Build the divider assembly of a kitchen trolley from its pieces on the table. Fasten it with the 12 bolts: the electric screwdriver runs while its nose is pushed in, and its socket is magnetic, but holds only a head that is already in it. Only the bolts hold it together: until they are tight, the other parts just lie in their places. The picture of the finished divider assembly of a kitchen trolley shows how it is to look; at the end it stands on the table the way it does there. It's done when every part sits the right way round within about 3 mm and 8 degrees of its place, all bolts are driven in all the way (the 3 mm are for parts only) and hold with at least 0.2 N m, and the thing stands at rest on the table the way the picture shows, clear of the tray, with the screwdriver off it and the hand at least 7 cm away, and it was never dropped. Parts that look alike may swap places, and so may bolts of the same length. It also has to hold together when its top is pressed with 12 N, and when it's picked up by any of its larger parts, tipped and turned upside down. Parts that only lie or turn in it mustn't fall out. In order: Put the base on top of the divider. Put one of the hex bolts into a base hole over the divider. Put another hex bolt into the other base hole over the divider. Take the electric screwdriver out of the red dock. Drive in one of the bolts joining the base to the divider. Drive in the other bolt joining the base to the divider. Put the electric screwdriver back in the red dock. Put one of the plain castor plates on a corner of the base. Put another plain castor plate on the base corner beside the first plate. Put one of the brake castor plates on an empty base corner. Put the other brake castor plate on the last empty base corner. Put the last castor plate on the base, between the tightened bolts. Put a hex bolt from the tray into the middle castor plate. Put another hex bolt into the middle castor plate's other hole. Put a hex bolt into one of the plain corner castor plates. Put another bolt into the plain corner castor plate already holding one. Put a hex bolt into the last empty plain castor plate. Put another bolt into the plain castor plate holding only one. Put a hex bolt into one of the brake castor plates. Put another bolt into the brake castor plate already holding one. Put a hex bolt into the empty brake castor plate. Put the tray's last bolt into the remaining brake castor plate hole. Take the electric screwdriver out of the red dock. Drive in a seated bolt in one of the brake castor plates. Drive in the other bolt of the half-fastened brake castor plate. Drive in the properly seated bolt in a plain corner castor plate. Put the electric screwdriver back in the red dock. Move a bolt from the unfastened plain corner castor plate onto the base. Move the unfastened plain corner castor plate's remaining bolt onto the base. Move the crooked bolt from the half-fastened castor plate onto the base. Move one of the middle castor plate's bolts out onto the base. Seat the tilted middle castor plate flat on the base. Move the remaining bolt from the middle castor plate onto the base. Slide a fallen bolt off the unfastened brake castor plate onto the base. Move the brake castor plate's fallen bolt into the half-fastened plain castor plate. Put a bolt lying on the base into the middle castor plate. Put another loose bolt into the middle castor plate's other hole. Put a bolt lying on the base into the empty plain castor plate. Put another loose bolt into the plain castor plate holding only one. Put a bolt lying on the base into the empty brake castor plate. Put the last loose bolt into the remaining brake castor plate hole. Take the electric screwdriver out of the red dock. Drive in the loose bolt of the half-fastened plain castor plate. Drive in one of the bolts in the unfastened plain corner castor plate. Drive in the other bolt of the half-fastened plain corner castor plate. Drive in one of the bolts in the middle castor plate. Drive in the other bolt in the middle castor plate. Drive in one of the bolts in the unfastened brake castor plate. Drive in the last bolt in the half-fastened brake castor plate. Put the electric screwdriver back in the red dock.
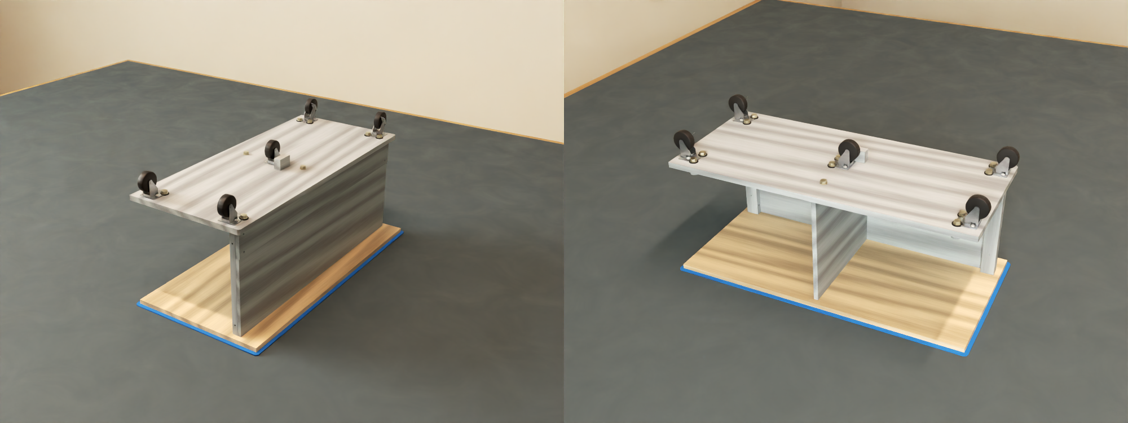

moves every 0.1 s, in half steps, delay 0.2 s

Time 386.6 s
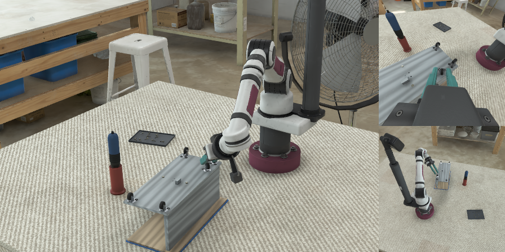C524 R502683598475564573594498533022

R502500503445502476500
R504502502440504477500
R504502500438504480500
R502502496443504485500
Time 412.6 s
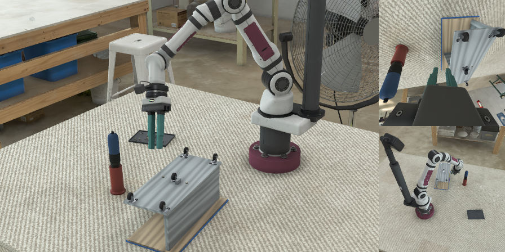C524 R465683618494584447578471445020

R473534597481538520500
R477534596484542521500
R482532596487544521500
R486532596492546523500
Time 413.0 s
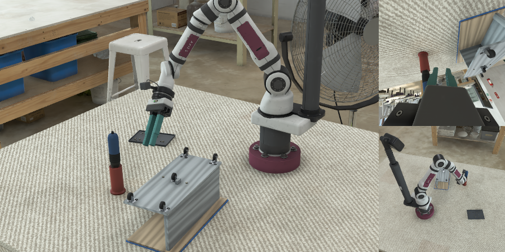C524 R458690638469571437567469433020

R489530597495548524500
R491530600498552524500
R494532605502554524500
R501536610509558523500
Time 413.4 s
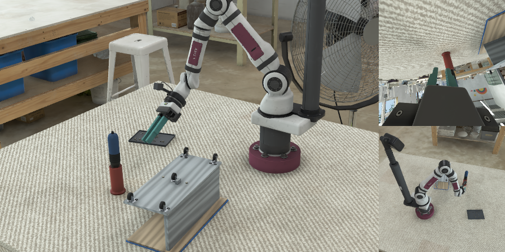C524 R454697658439558447547472416020

R509538612514560520500
R518542612516562516500
R529548610519564512500
R539548600520562507500
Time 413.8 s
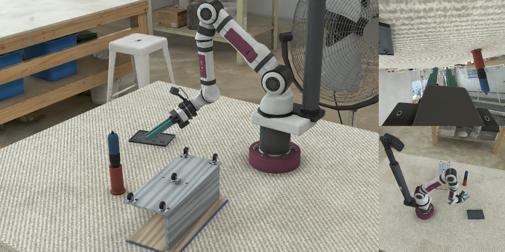C524 R454704681414547479514481403020

R545542585521554504500
R542532561520542502500
R530520540514528501500
R515510519507516500500
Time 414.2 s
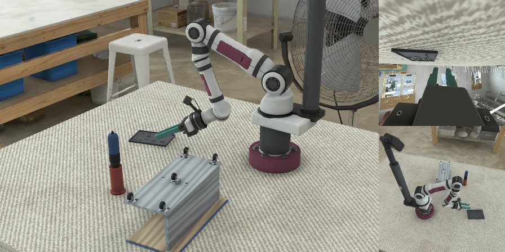C524 R461714703412542522473494404020

hold
R499502498
hold
R500500500
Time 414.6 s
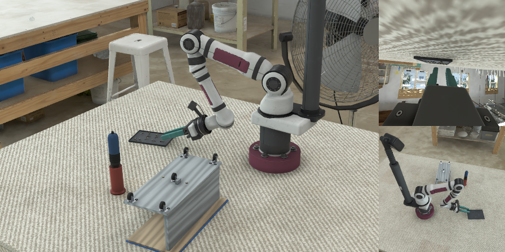C524 R466717709416539536461500408020

hold
hold
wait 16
R498504501
R496510505500500500494
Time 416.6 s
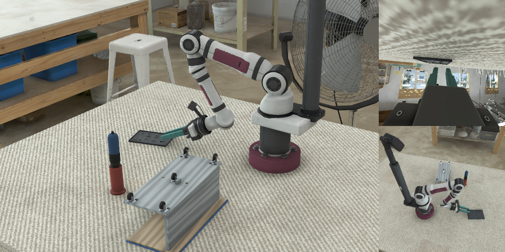C524 R466717709415539536460500408020

R495516507500498500500
R495518507
R496516505
R496514505
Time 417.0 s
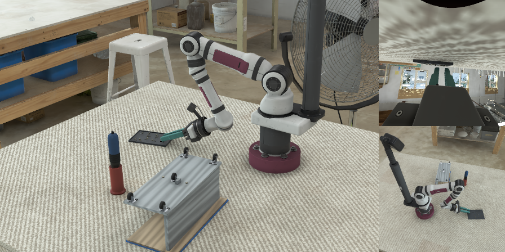C524 R465719710415539536461500408014

R497510502
R500504500500500500503
hold
R500502500
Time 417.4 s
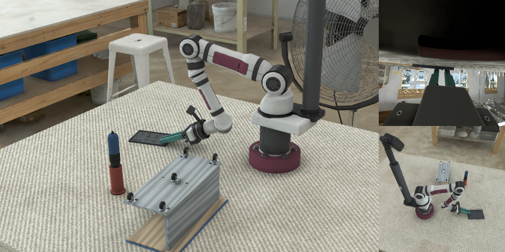C524 R464721710415539536461500408014

R500502500500500500494
hold
hold
R499502498499500498496
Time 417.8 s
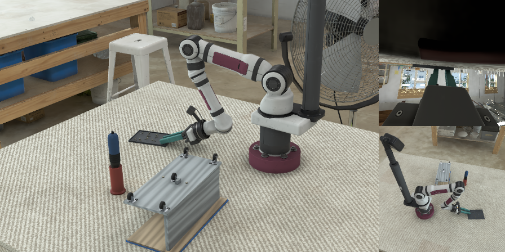C524 R464721710415538536461500408017

hold
R500502500500500500497
hold
hold
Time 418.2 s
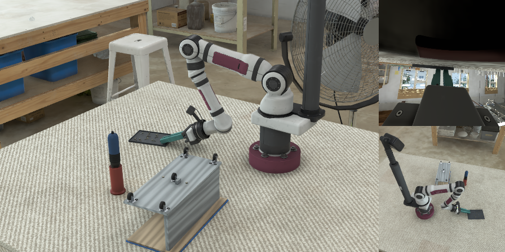C524 R464721710415539536461500408006

R500502500
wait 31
R500498500
R500492500499498498500
R497482499
R494474494502494499500
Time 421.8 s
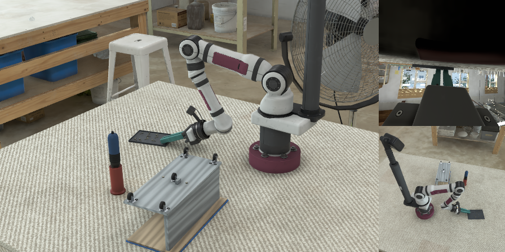C524 R464721710415538536461500408006

R488468479505484497500
R480466465508472498500
R474466448514458496500
R471468434520446498500
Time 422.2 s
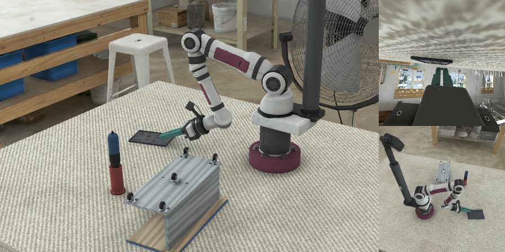C524 R463716708414539532466502406006

R472468424523438500500
R478466418524436502500
R484466417528434505500
R489466416530434508500
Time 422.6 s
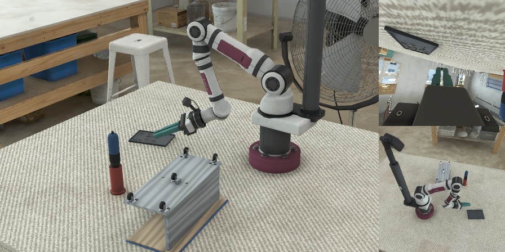C524 R458709695408538505501515401006

R492468419529436511500
R496468421528436512500
R499470422529436514500
R503472422531436514500
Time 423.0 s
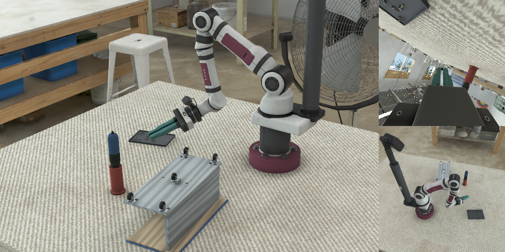C524 R455702678412537471542536417006

R506474423530438515500
R510476425530438515500
R514480428531438517500
R516482431531438517500
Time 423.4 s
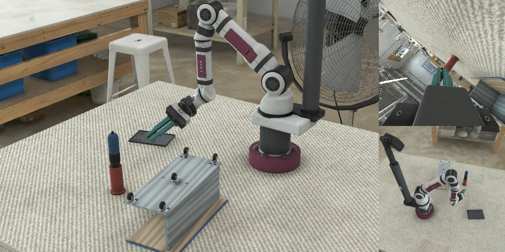C524 R456696662427538443567557453006

R517482433531440517500
R519480433532440519500
R523480436530440520500
R524480438530440520500
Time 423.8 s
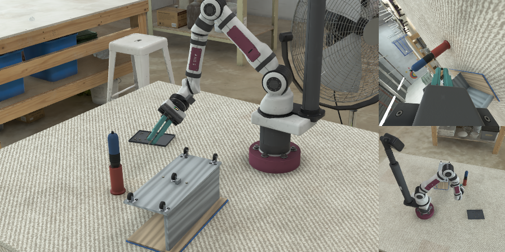C524 R459692647452546426570571498006

R525480439532440519500
R526480441533440520500
R527480443531442521500
R526482446532444523500
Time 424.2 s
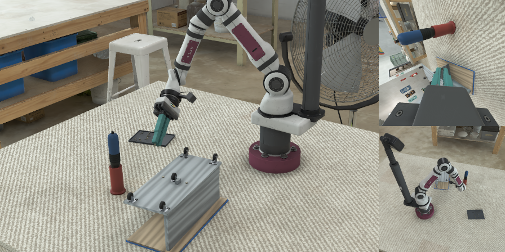C524 R464688634477559422551575542006

R526482446532444523500
R525482447533444525500
R525482447531444526500
R525484447529446527500
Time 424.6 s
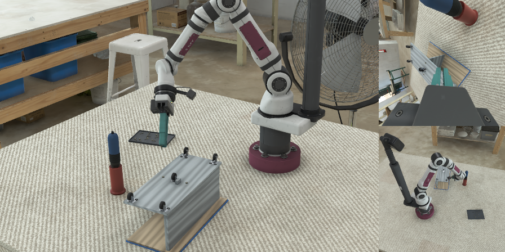C524 R470684622496574433514566573006

R524488445529446527500
R521492444528446528500
R521494444528446528500
R521498444528446528500
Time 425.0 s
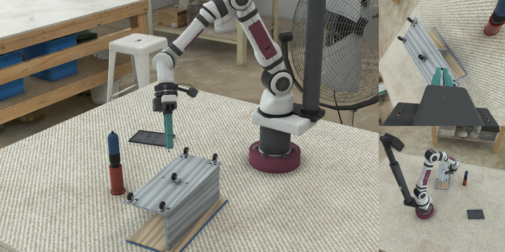C524 R475681611503588453469546583006

R520502442528446528500
R517506442525446527500
R512512449520454523500
R509520456514466517500
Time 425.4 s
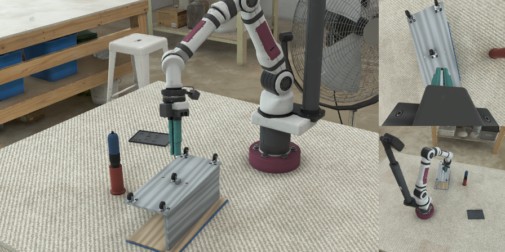C524 R480681599498596473431518570006

R505526469507478512500
R502530480504488507500
R499526491
R500516496
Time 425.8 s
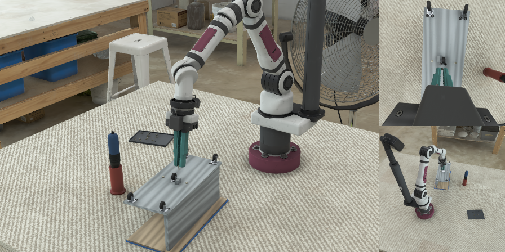C524 R482684589490598483413500550006

R500508500
hold
hold
R500500500
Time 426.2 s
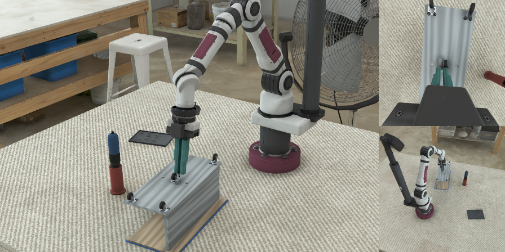C524 R482688588489598483412499548006

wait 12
R499504498
R499506498
R499508498
R500506500
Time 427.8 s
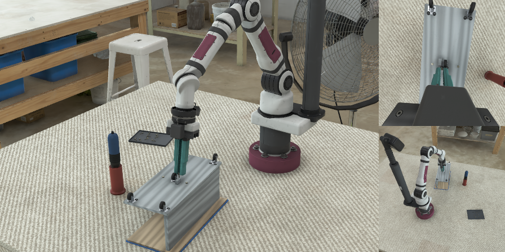C524 R482689588490598483412499548006

R500506500
R500506500
hold
hold
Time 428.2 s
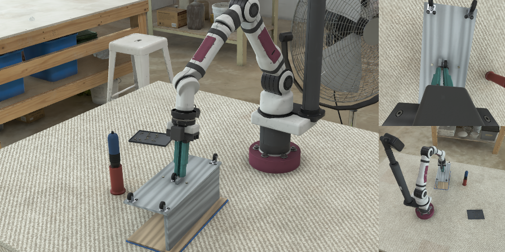C524 R482690588490598483412499548006

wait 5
R500500500500498500500
R502502499
R503502498
R502502499
R500502500
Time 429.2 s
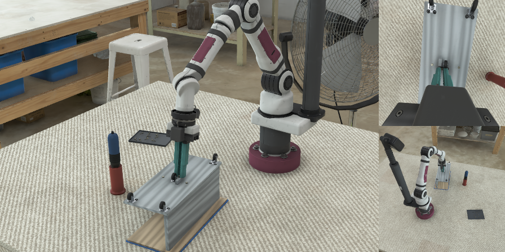C524 R482691588490598483412499548006

R500504500
R500504500
R500504500
hold
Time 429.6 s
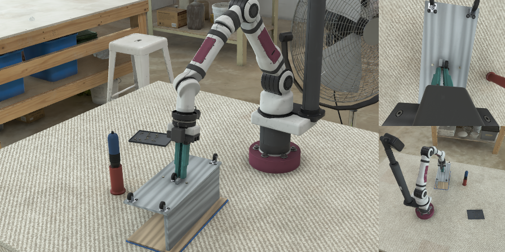C524 R482691587490598483412499547006

hold
hold
hold
hold
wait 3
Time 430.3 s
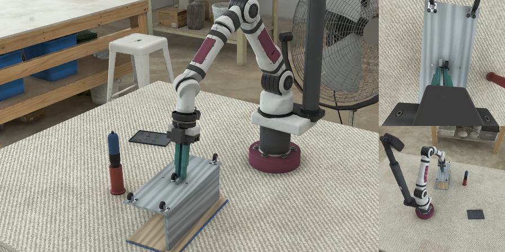C524 R482692587490598483412499548006

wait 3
R498502501500504500500
R498502501500508500500
R498504501500514500500
R500502500500518500500
R500502500500520500500
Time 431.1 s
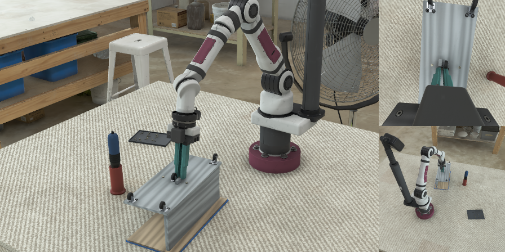C524 R482692588489598483413499550006

R500502500500518500500
R500502500500518500500
R500502500500518500500
R500502500500512500500
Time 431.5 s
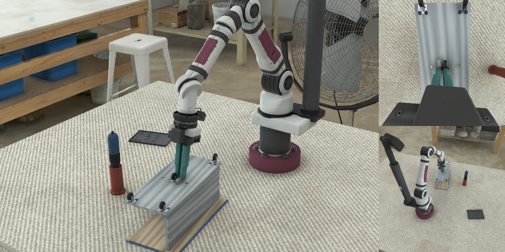C524 R482692588487598485421499561006

hold
hold
hold
hold
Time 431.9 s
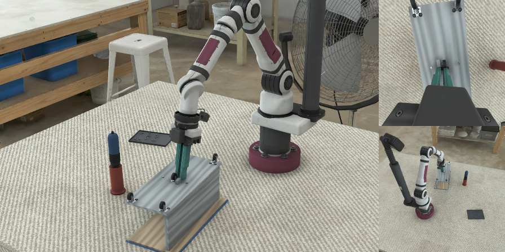C524 R482692588486598486426499567006

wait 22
R500502500500500500504
hold
hold
R500498500
R501492502
R502482503
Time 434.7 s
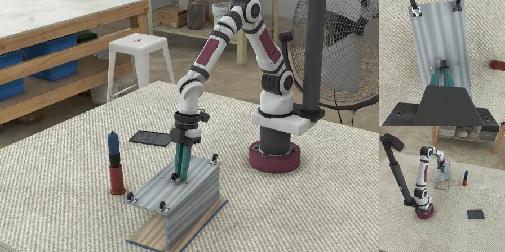C524 R482692588486598486426499567010

R503472505500502500510
R500462516500508496500
R497458532498516492500
R491462552495528484500
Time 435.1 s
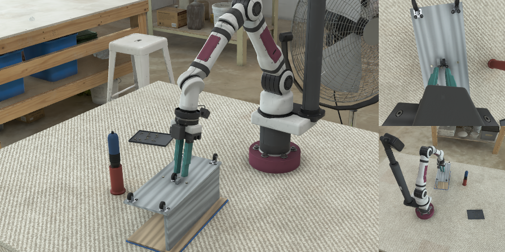C524 R482688588485598486427499568020

R484470572494540478500
R479482584493550472500
R476492590493554467500
R471504590491554464500
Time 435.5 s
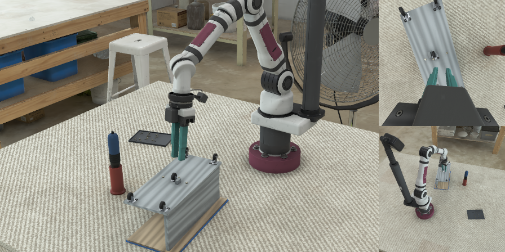C524 R480680599493599485441508581020

R467514591491554464500
R467522591489554465500
R464526590489552465500
R463530588488550468500
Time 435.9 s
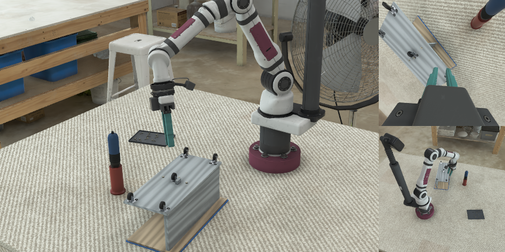C524 R474681618511597477481525595020

R462530586487548470500
R463532588487548473500
R467532591485548474500
R470532591486548476500
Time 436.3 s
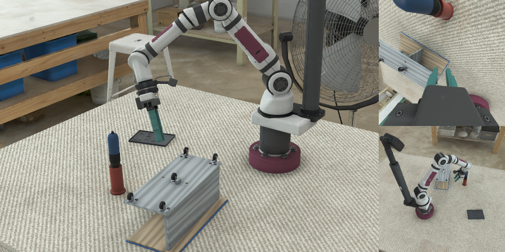C524 R467686636523590462522533592020

R470530591485550478500
R472530592485550478500
R473530594484550477500
R477530596483550478500
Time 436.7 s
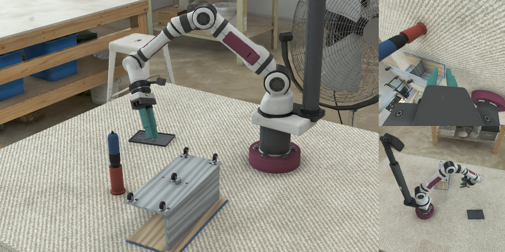C524 R460693655522580444558535573020

R480528597481550479500
R483528598480548481500
R485528599480548481500
R491530600480548481500
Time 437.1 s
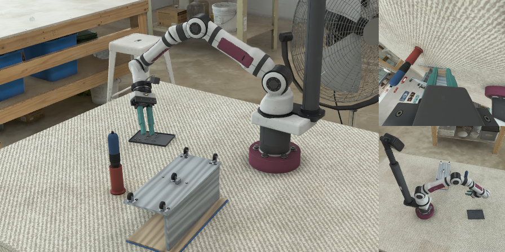C524 R455698675511568428585531542020

R492532599478548482500
R492534599479548484500
R495536600480548486500
R498538600480548486500
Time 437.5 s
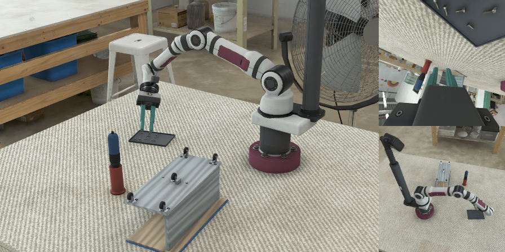C524 R452704695494556417597521507020

R501538601480548486500
R505536592482544489500
R507530579486538492500
R506522559490530494500
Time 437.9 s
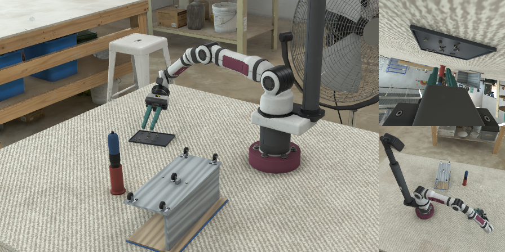C524 R451711716471545416596509472020

R506516538493520495500
R503510521496510498500
hold
R501502502500502500500
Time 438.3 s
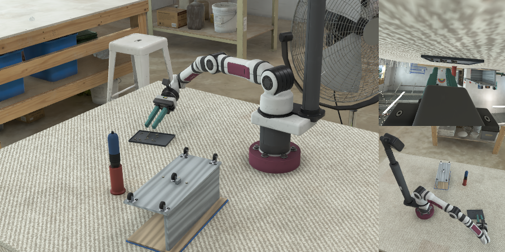C524 R453716729456540420588501452020

hold
R500500500
hold
hold
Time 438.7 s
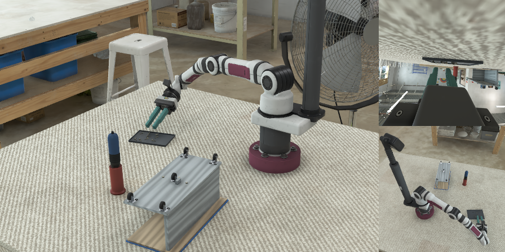C524 R453716730454539420587500450020

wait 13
R499504498500502500500
R496508498500504500494
R494512497500504500500
R494516494500504500500
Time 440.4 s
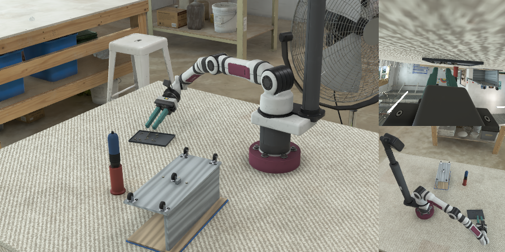C524 R452717729453539421586500449020

R494518494500504500494
R495516496
R496512498
hold
